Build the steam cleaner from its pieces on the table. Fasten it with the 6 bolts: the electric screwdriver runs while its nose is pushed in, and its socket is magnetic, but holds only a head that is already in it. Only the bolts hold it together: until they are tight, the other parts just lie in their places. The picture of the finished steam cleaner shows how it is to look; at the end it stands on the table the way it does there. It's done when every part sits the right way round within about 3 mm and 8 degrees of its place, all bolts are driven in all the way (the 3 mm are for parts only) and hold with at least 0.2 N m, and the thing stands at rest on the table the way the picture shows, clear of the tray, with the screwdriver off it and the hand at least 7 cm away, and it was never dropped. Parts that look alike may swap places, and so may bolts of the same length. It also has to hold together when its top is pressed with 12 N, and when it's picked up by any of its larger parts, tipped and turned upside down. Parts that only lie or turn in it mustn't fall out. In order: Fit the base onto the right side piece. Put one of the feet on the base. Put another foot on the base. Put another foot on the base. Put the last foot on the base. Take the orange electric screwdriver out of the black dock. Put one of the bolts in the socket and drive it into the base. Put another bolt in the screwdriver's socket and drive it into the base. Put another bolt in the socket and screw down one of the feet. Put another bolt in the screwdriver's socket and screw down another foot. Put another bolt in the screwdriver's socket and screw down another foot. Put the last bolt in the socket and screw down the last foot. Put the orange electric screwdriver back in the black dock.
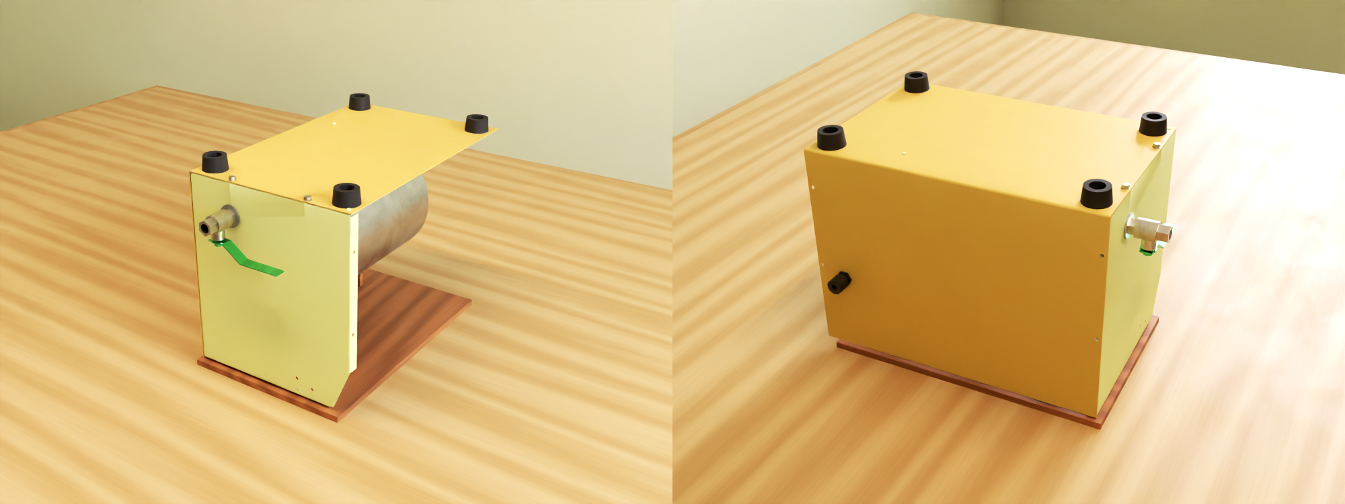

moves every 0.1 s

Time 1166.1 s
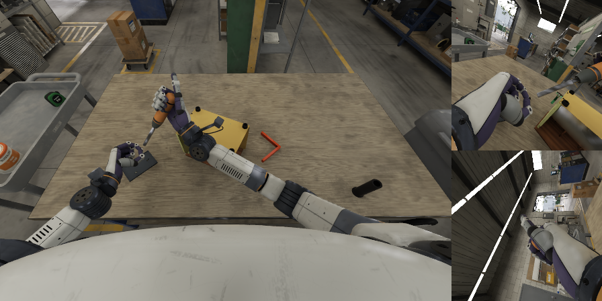C558 R447577346433426492485504599000t567594579i521537573m505532567r489529565l472541573e550626284 L423632332566543562564513424000t518459606i519447607m506455563r490457556l478458551e378599209 E500558

L498500501492515492500
L499500501493515493500
L499500501493515493500
L499501502492515493500
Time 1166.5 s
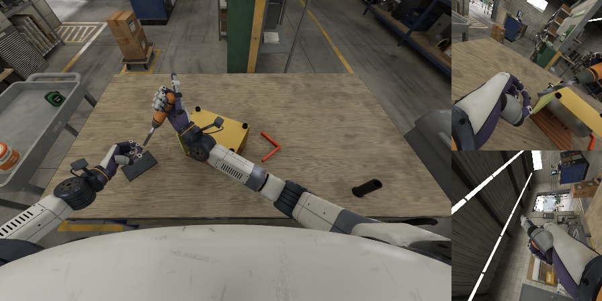C558 R447577346433426492485504599000t567594579i521537573m505532567r489529565l472541573e550626284 L423632332581540543547499412000t518459606i519447607m506455563r490457556l478458551e369588216 E500558

L499501502492515492500e490487519
L499501502492515492500e495498515
L499502501492515493500
L499501501492515493500
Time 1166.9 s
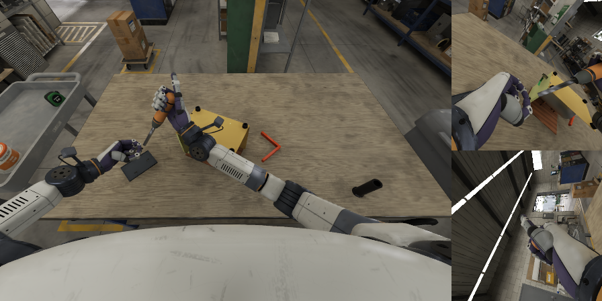C558 R447577346433426492485504599000t567594579i521537573m505532567r489529565l472541573e550626284 L423632332592535520527485405000t518459606i519447607m506455563r490457556l478458551e366585223 E500558

L500501501492516493500
L500501501492515492500e502510519
L499501501493515492500
L500502501493515492500e506516520
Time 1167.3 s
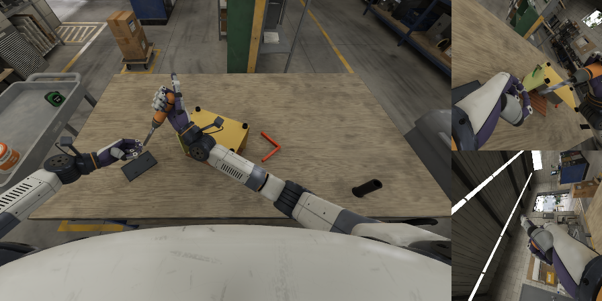C558 R447577346433426492485504599000t567594579i521537573m505532567r489529565l472541573e550626284 L423633331597525497504473404000t518459606i519447607m506455563r490457556l478458551e366589230 E500558

L500501501493515493500
L501502501492515493500
L500501501493514494500
L500501501494513494500
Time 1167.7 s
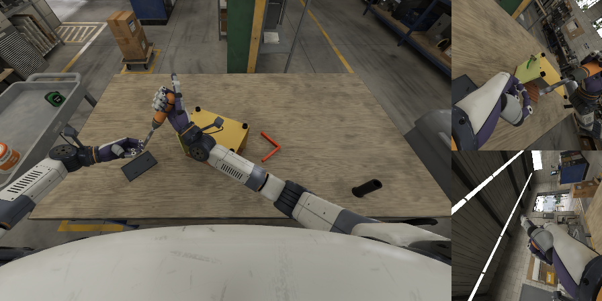C558 R447577346433426493485504599000t567594579i521537573m505532567r489529565l472541573e550626284 L423633331596514476483464408000t518459606i519447607m506455563r490457556l478458551e368594240 E500558

L501501500494511495500
L501501500495510495500
L501500500496508496500
L501500500497505497500
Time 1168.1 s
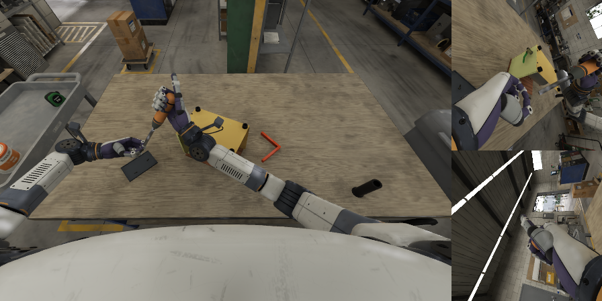C558 R447577346433426492485504599000t567594579i521537573m505532567r489529565l472541573e550626284 L423633330593506463469459414000t518459606i519447607m506455563r490457556l478458551e371598248 E500558

L501500500499503499500
hold
hold
L500500500
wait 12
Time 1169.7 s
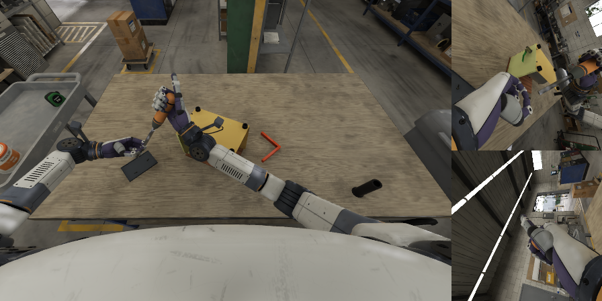C558 R447577346433426492485504599000t567594579i521537573m505532567r489529565l472541573e550626284 L423633330592506462467459415000t518459606i519447607m506455563r490457556l478458551e372599249 E500558

L500499500501498501500
L500498500504494502500
L500497500508490504500
L500497499509488505500
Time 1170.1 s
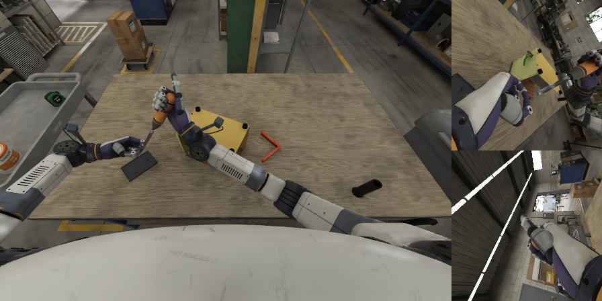C558 R447577346433426492485504599000t567594579i521537573m505532567r489529565l472541573e551626284 L423633331595512471477464410000t518459606i519447607m506455563r490457556l478458551e371597245 E500558

L501496499510487505500
L501496499510487504500
L501497499510488504500
L501498499509489504500
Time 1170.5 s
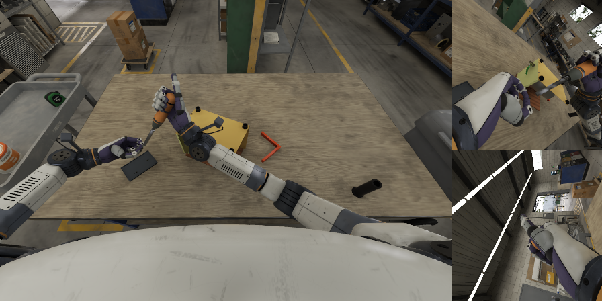C558 R447577346433426492485504599000t567594579i521537573m505532567r489529565l472541573e550626284 L424632331597520489494476403000t518459606i519447607m506455563r490457556l478458551e369595235 E500558

L501499500508490504500
L501499500507492503500
L501499500505493503500
L501499499504495502500e500499491
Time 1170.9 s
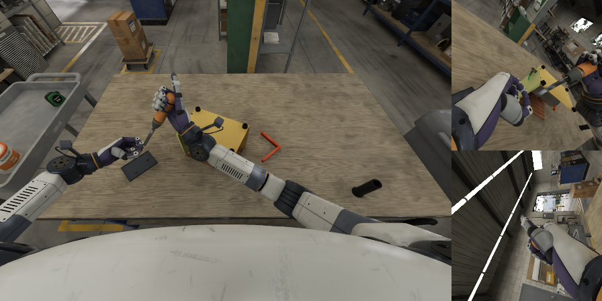C558 R447577346433426492485504599000t567594579i521537573m505532567r489529565l472541573e550626284 L424631332597525502506485401000t518459606i519447607m506455563r490457556l478458551e370595229 E500558

L501499499503496501500
hold
hold
hold
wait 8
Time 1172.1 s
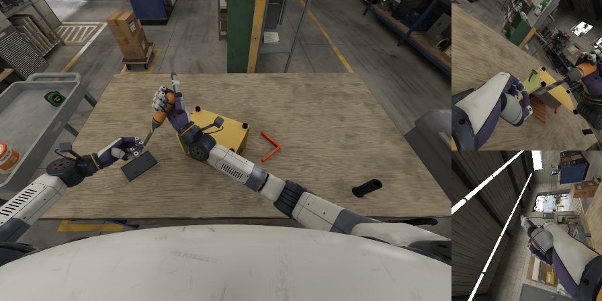C558 R447577346433426492485504599000t567594579i521537573m505532567r489529565l472541573e550626284 L424631332597526505508487401000t518459606i519447607m506455563r490457556l478458551e370595227 E500558

Lt502494496
hold
hold
hold
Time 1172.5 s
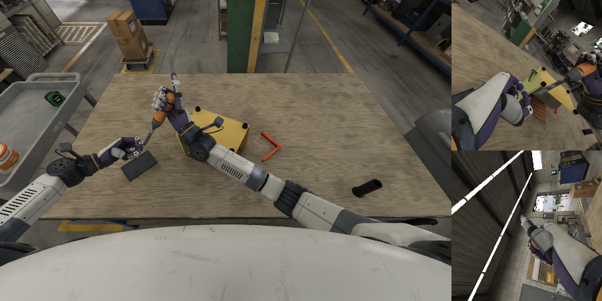C558 R447577346433426492485504599000t567594579i521537573m505532567r489529565l472541573e550626284 L424631332597525505508487401000t518459606i519447607m506455563r490457556l478458551e370595227 E500558

hold
hold
hold
Lt501494496
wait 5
Li500503499
hold
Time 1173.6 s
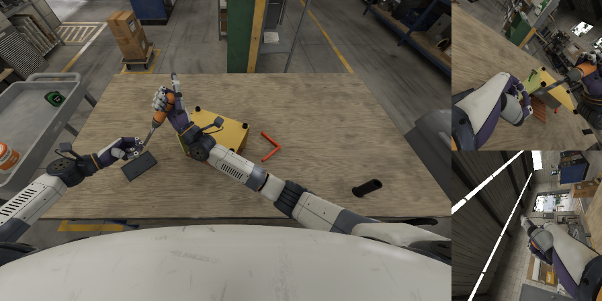C558 R447577346433426492485504599000t567594579i521537573m505532567r489529565l472541573e550626284 L424631332597526505508487401000t518459606i519447607m506455563r490457556l478458551e370595227 E500558

hold
hold
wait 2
L503497501
L507494503
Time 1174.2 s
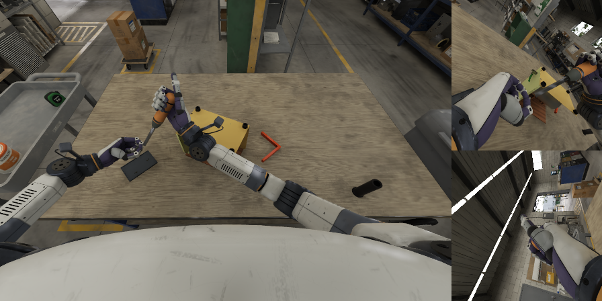C558 R447577346433426492485504599000t567594579i521537573m505532567r489529565l472541573e550626284 L425631332597525505509487401000t518459606i519447607m507455563r490457556l478458551e370595227 E500558

L507493503
R500499500 L505494502
L503496501
L502497501
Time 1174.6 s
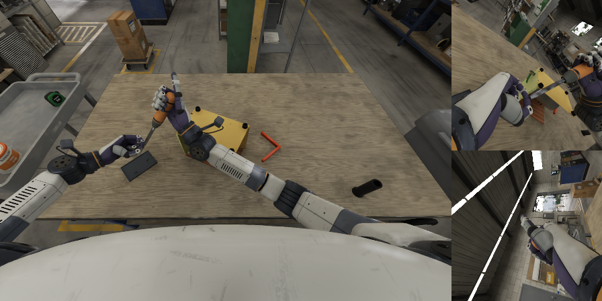C558 R447576346433426492485504599000t567594579i521537573m505532567r489529565l472541573e550626284 L427629333597526505509487401000t518459606i519447607m507455563r490457556l478458551e369594228 E500558

L503498501
L503499501
L503501501
L503501501
